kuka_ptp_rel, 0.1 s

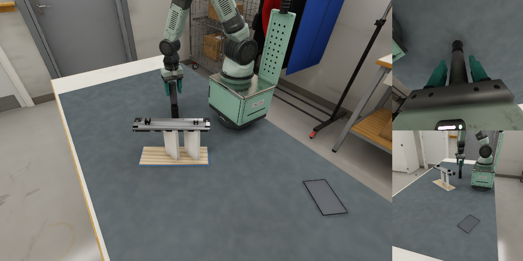R joints 6 25 -24 139 30 21 42, 281 -172 942, 0 0 -100, 99 -15 0, 54. Camera 703 676 1482, -42 -64 -65, -84 55 0

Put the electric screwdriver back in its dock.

PTP_REL {A1 -0.09, A2 -0.08, A3 -0.10, A4 0.00, A5 -0.09, A6 0.08, A7 0.08}
